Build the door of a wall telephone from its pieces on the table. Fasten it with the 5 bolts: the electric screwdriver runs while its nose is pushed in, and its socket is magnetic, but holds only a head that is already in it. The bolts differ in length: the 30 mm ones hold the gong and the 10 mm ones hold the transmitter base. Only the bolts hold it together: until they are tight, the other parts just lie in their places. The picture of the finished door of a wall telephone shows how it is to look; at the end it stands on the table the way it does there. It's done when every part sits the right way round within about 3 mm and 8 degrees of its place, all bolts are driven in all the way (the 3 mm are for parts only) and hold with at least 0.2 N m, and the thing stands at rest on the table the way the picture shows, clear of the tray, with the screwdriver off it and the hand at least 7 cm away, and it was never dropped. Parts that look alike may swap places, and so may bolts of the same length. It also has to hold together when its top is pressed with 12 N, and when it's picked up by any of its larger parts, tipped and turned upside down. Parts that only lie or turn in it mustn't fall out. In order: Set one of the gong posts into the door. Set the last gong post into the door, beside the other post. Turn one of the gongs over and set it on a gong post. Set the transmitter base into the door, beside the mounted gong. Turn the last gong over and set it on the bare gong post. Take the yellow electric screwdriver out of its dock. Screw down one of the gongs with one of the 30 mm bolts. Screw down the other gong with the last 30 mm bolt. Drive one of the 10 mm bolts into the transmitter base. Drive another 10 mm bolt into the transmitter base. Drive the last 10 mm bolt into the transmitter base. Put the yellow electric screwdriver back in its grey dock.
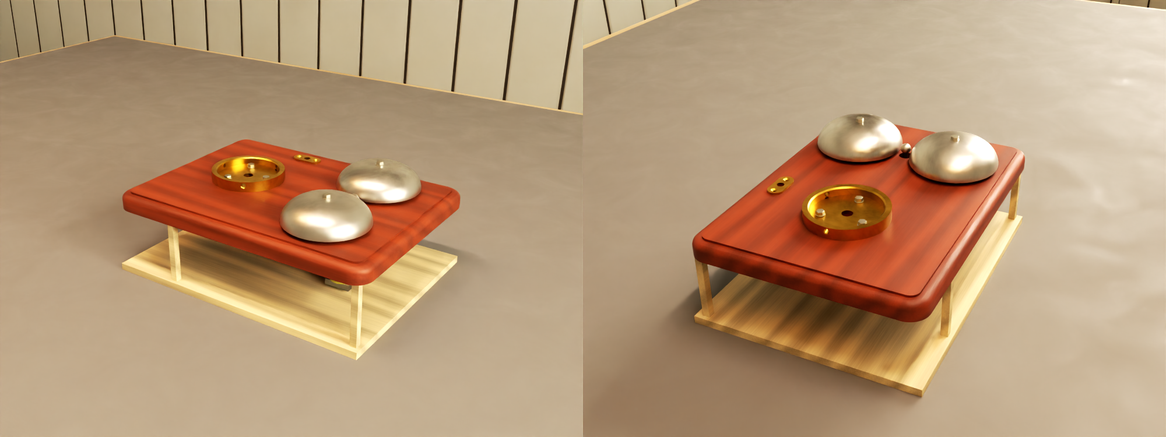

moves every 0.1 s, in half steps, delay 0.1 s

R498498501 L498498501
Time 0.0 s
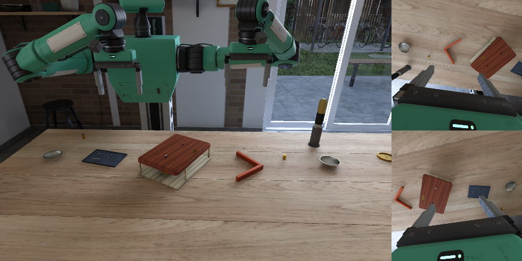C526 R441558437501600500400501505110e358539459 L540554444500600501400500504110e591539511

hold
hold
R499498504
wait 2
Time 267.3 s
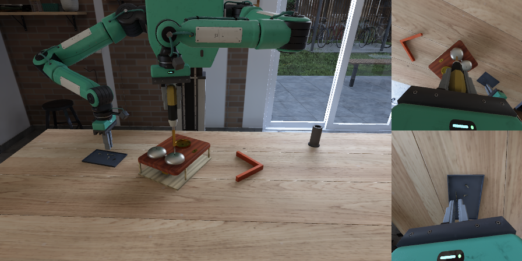C526 R412625470500600500487500401010e341550527 L482568432500600501401501483028e573516452

R505530504
R503520503e504506495
hold
R502498501
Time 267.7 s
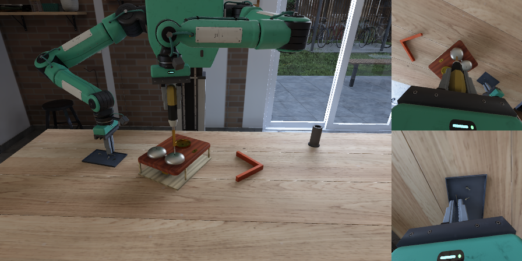C526 R412630470500600500482500402010e342553527 L482569432500600501401501483028e573516452

hold
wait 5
R501498502
hold
hold
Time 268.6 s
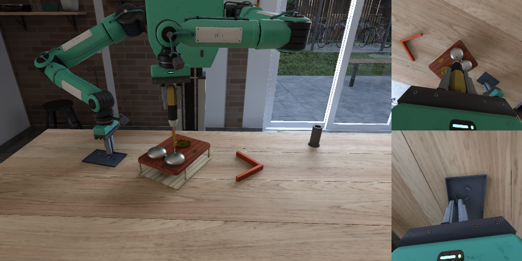C526 R412630470500600500482500402010e342553527 L482568432500600501401501483028e573516452

hold
hold
hold
hold
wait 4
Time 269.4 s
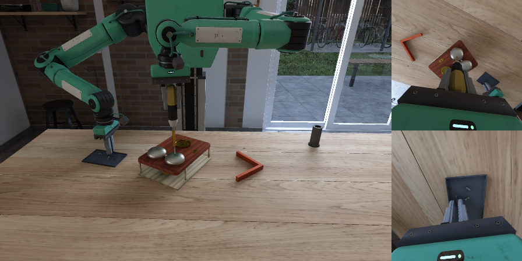C526 R412630470500600500482500402010e342553527 L482568432500600501401501483028e573516452

hold
hold
hold
hold
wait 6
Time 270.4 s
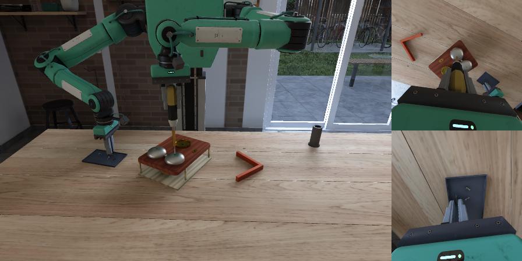C526 R412630470500600500482500402010e342553527 L482568432500600501401501483028e573516452

hold
hold
hold
hold
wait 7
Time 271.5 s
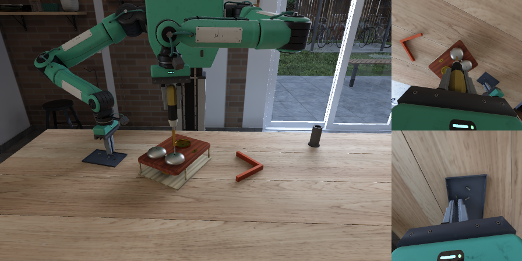C526 R412630470500600500482500402010e342553527 L482568432500600501401501483028e573516452

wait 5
R502500501
R500506500
R502508501
R502508501
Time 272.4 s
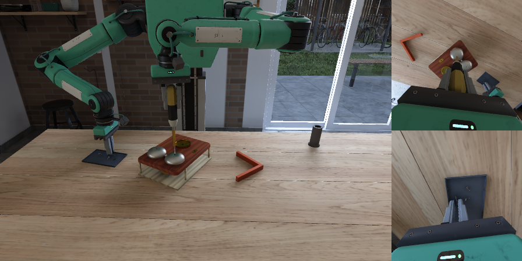C526 R412631470500600500482500402010e342553527 L482568432500600501401501483028e573516452

R502506501
R503506503
R503506503
R501504502
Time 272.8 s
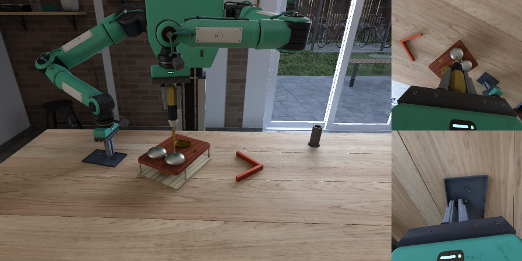C526 R412633470500600500482500402010e342554527 L482568432500600501401501483028e573516452

R501504502
R501504502
R501498502
hold
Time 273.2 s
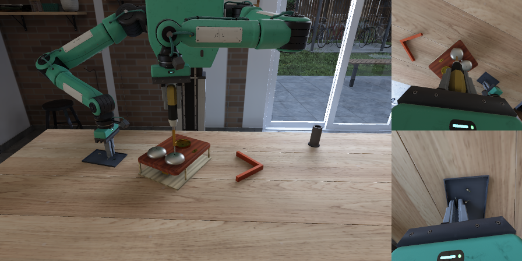C526 R412633470500600500482500402009e343554527 L482568432500600501401500483028e573516452

hold
hold
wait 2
R501498502500500500491
hold
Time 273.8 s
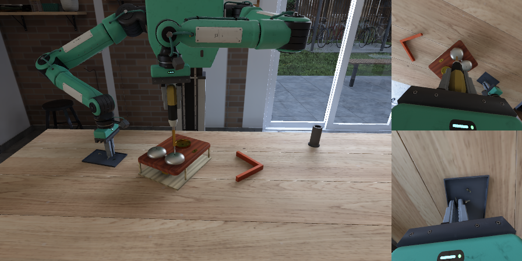C526 R412633470500600500482500402010e342554527 L482568432500600501401501483028e573516452

hold
hold
hold
hold
hold
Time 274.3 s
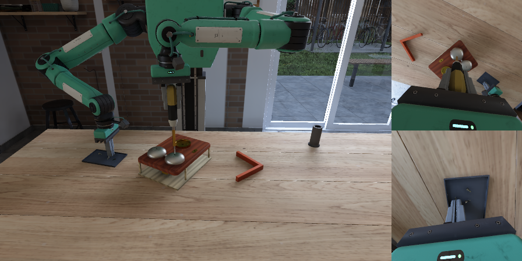C526 R412633470500600500482500402002e342554527 L482568432500600501401501483028e573516452

hold
hold
hold
hold
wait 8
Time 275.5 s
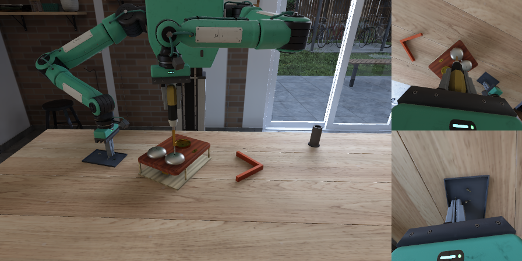C526 R412633470500600500482500402002e342554527 L482568432500600501401501483028e573516452

hold
hold
hold
hold
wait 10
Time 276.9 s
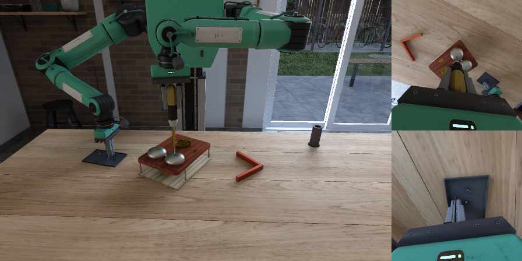C526 R412633470500600500482500402002e342554527 L482568432500600501401501483028e573516452

hold
hold
hold
hold
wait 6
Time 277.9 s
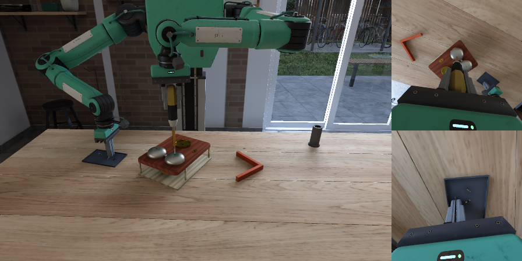C526 R412633470500600500482500402002e342554527 L482568432500600501401501483028e573516452

hold
hold
hold
hold
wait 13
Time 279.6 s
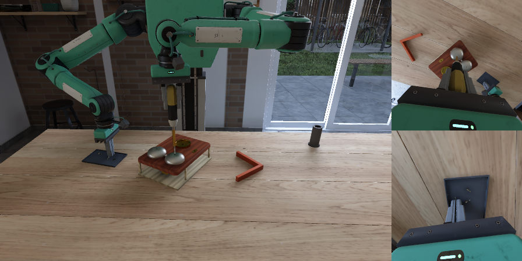C526 R412633470500600500482500402002e342554527 L482568432500600501401501483028e573516452

hold
hold
hold
hold
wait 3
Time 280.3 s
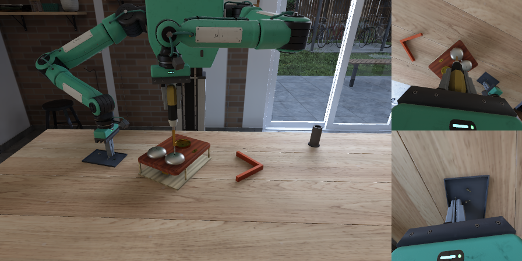C526 R412633470500600500482500402002e342554527 L482568432500600501401501483028e573516452

hold
L501498502
L501502504
L501502504
L501502502
hold
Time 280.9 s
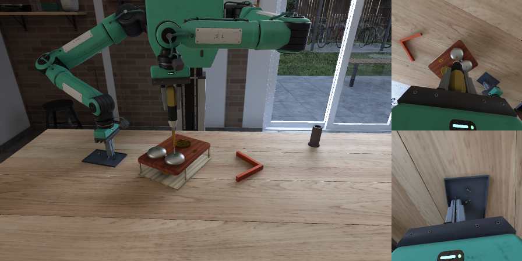C526 R412633470500600500482500402002e342554527 L481569433500600501401501483028e572516452

L501500502
L502500501
L502500499
hold
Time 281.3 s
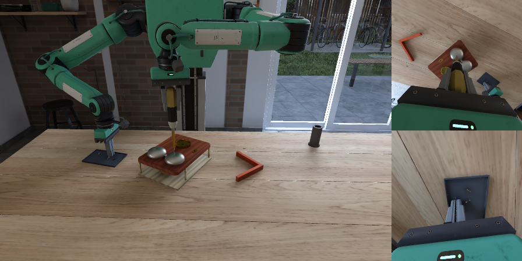C526 R412633470500600500482500402002e342554527 L481570432500600501401501483028e572517452

L503500503
L501502502
L501504502
L501504502
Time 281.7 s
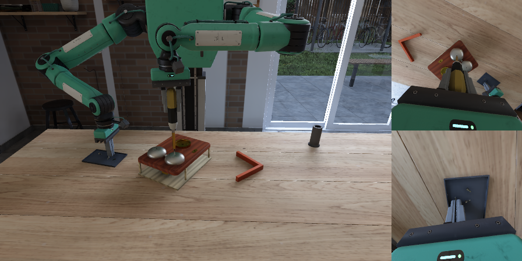C526 R412633470500600500482500402002e342554527 L481571432500600501401501483028e572517452

L503506503
L503506503
L503506503
L504508501
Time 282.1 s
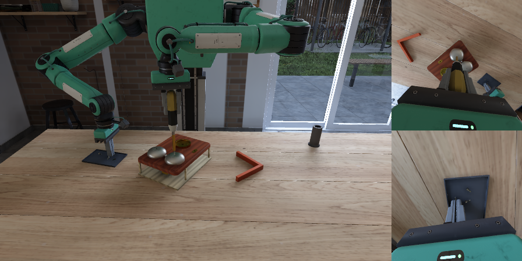C526 R412633470500600500482500402002e342554527 L481573432500600501401501483028e572518452

L504508501
hold
L501498502
hold
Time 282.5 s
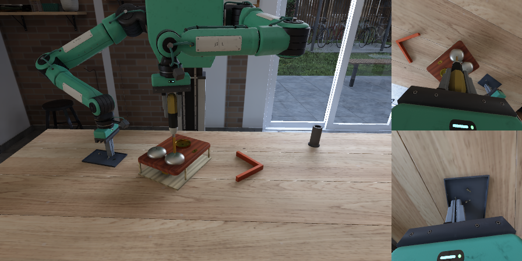C526 R412633470500600500482500402002e342554527 L482575432500600501401500483028e573520453

hold
hold
hold
hold
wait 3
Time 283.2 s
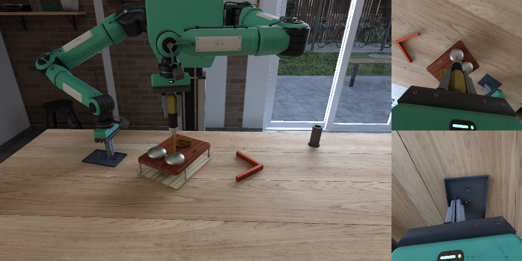C526 R412633470500600500482500402002e342554527 L481575432500600501401501483028e572520452

hold
hold
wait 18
L504496501
L506494502
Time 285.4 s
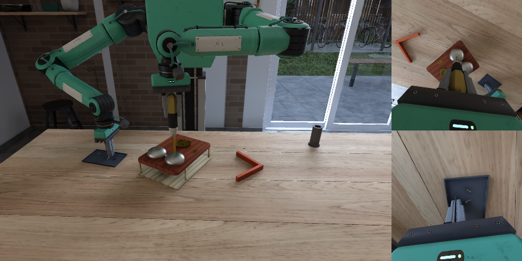C526 R412633470500600500482500402002e342554527 L482575432500600501401501483028e573520453

hold
hold
L501496502
hold
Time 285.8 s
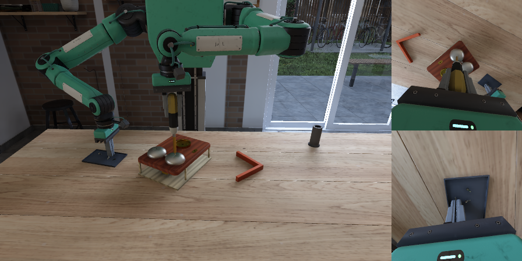C526 R412633470500600500482500402002e342554527 L482575432500600501401500483028e573520453

hold
hold
hold
hold
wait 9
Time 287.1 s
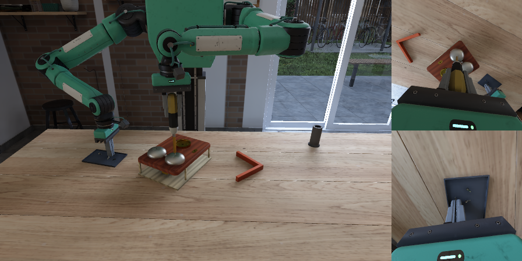C526 R412633470500600500482500402002e342554527 L482575432500600501401500483028e573519453

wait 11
L503498503
L503500503
L502502501
L502504501
L501504502
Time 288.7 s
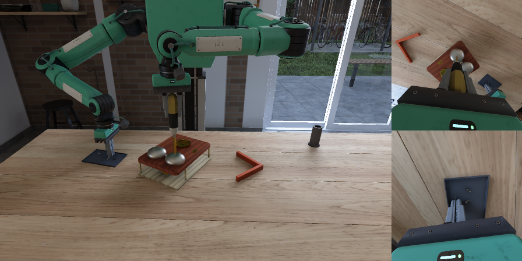C526 R412633470500600500482500402002e342554527 L482575432500600501401500483028e573520453

L501504502
R502498501 L501506502
L501508502
hold
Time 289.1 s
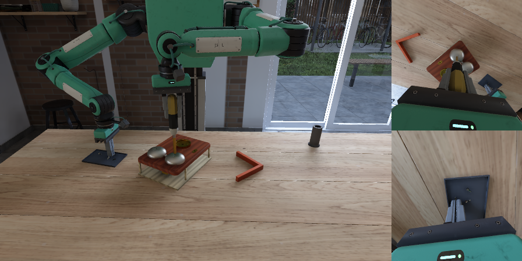C526 R412633470500600500482500402002e343554527 L482576432501600501401501483028e573520453

hold
L502506501
hold
hold
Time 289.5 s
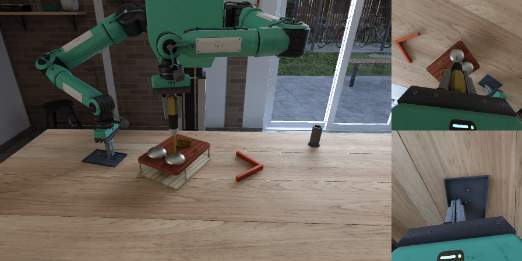C526 R412633470500600500482500402002e343554527 L482576432501600501401501483028e572520453

hold
hold
hold
L504506501
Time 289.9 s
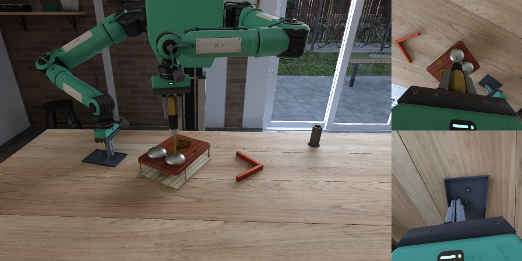C526 R412633470500600500482500402002e343554527 L482576432501600501401501483028e572520453

hold
hold
hold
hold
